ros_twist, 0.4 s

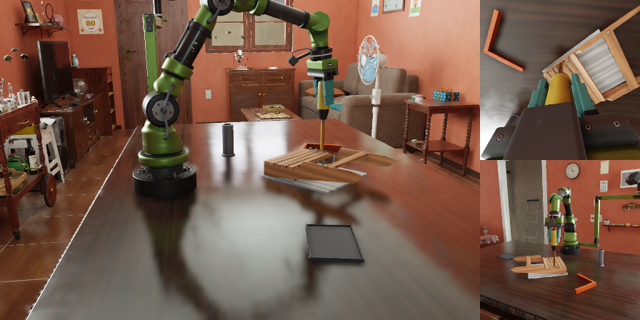R 481 124 209, 13 2 -99, 24 -97 1, 37. Camera 73 -1130 382, 11 96 -27, 99 -12 -2

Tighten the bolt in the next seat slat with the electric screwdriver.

twist: {linear: {x: -0.002, y: -0.003, z: -0.001}, angular: {x: 0.00, y: 0.00, z: 0.00}}
gripper: {position: 0.027}
